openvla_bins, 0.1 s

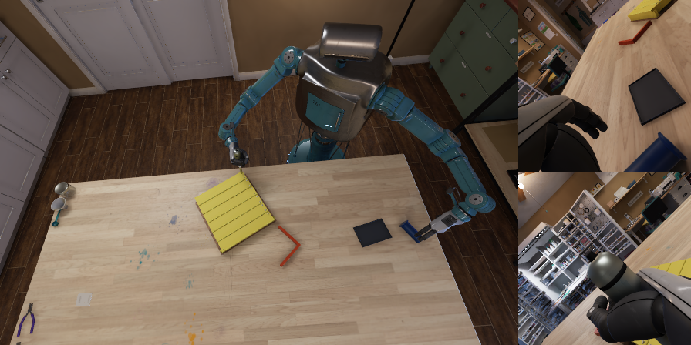R -38 -46 1098, 90 40 -19, -44 84 -33, 0, tips 35 64 102, 20 38 68, 5 37 67. L 707 244 1013, -2 50 87, 82 -48 29, 78, tips 15 -3 125, 21 -96 126, 4 -96 125. Base. Camera 1157, -6 -45 -89

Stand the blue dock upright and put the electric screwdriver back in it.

128 126 125 128 128 128 0 128 128 128 128 128 128 128 128 128 128 129 129 128 128 128 162 128 127 128 128 130 128 128 131 128 128 128 128
